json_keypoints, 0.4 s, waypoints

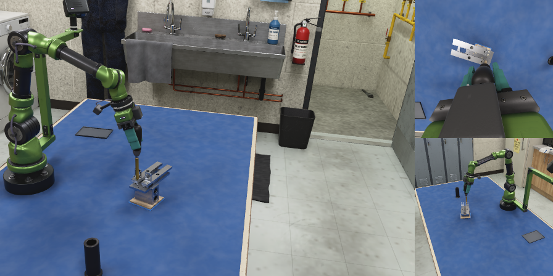R 415 -42 240, 31 5 -95, 14 -99 -1, 40. Camera 770 -1210 832, -10 90 -42, 99 14 6
{"arm": {"points": [378.2, -48.0, 353.8, 410.7, -12.3, 239.9, 419.2, -71.8, 239.6]}}

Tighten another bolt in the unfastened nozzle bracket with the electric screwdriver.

{"arm": {"points": [374.8, -49.1, 371.6, 409.7, -32.8, 257.5, 412.5, -53.0, 257.3]}}
